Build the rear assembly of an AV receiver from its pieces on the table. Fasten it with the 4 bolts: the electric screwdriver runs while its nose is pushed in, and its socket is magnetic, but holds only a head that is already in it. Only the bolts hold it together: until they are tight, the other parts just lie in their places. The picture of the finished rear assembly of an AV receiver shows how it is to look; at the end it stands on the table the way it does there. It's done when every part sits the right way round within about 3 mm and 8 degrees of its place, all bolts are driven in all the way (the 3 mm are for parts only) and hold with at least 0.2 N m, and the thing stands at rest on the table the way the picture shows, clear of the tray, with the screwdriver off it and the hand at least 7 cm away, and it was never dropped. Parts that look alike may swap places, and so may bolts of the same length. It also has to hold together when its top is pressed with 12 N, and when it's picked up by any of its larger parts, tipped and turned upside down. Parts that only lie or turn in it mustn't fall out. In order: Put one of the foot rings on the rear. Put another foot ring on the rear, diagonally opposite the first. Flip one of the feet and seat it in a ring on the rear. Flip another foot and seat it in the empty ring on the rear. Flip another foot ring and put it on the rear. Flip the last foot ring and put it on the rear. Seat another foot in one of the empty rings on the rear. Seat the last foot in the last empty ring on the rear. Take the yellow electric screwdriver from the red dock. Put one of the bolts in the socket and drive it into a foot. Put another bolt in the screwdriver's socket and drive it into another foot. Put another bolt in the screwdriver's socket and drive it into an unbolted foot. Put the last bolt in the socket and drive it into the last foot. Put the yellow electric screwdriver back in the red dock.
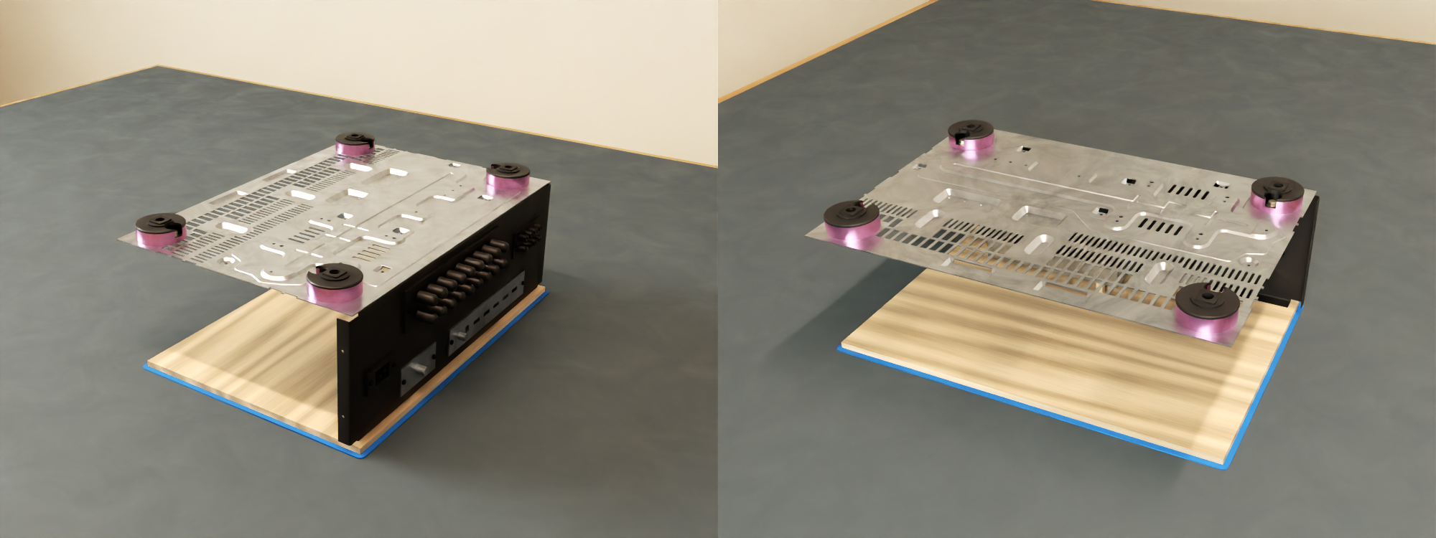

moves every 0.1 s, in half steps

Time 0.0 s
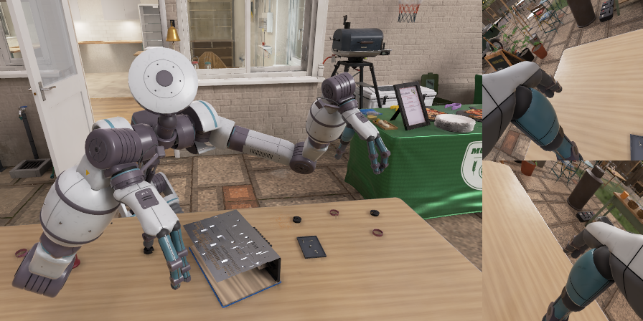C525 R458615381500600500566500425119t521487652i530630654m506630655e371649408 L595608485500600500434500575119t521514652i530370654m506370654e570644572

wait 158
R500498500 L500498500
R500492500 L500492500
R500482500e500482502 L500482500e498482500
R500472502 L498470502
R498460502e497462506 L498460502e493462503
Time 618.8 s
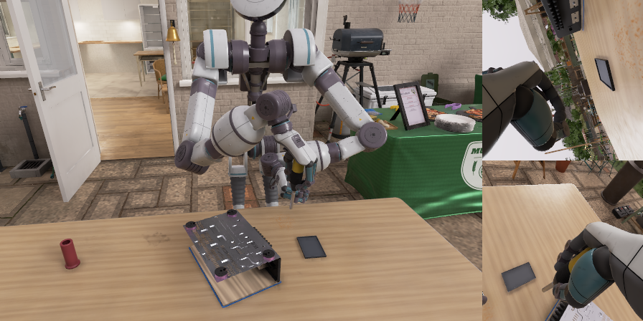C525 R543618471493598518567518428023t521534652i534577654m508580654e453625532 L565662516586521453544515588000t525449632i528434634m508445584e638619569

R503496505500498500500
R522496526504486501500e507494493 L499500504499500496500e498512512
R543494554506472501500e500478480 L499500506495498491500e495520519
R561496572508462503500e494464466 L501502508495498491500e494522521
R564498574507460505500e496458463 L501498506495500495500e499514518
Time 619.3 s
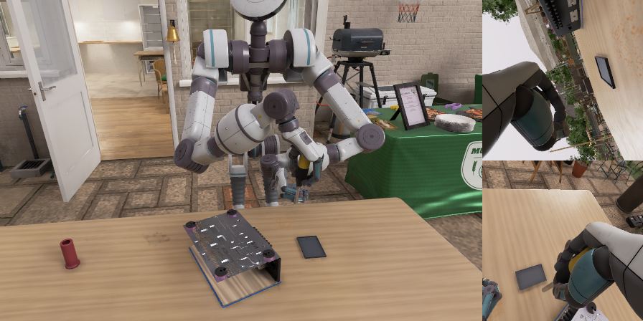C525 R550617480489597520577521440023t521534652i534577654m508580654e452621529 L565662517587516454544515588000t525449632i528434634m508445584e637622572

R564502574507460505500e508460465
R562506574510462504500e516464468
R560508574510462504500e528472477 L500500500500500498500
R562512576507460505500e528464470
R562516574507460505500e523450463
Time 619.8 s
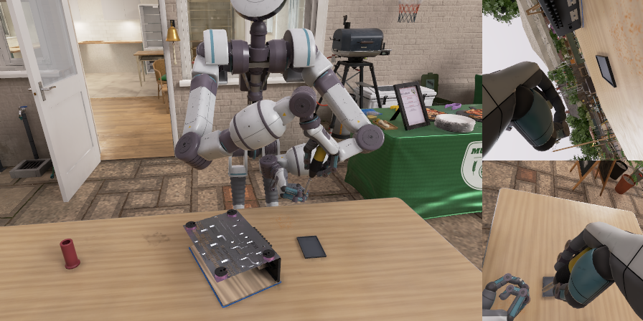C525 R565620499476595520591529471023t521534652i534577654m508580654e457612521 L565662517587515453545515588000t525449632i528434634m508445584e637623573

R557522569507462505500e517440458
R548526559505470505500e518452467
R538526547504476503500
R523522528504484501500
R512516514
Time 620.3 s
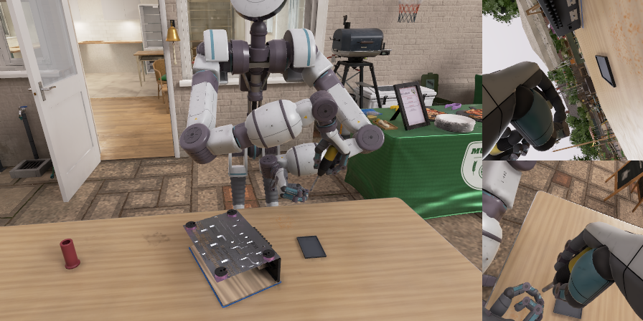C525 R575626512467593517594534496023t521535652i534577654m508580654e463604515 L565662517587515453545515588000t525449632i528434634m508445584e637623573

R505510505500498500500
R502508502
hold
R500498500500500498500
R500496500
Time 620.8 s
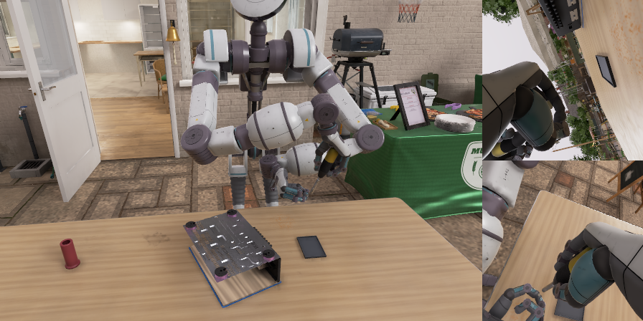C525 R576628513467593516594534497023t521535652i534577654m508580654e463605515 L565662517587515453545515588000t525449632i528434634m508445584e638623573

Rt503532488
hold
hold
R500498500
L500500500
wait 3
R498498502
R493500503e492494499
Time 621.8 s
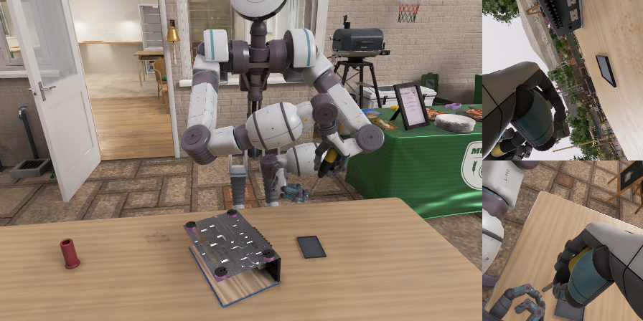C525 R576628513468593516594533497023t521535652i534577654m508580654e463605515 L565662517587515453545515588000t525449632i528434634m508445584e638623573

R487502504
R483504505
R485508505 Li500502500
R491508505
R498504502
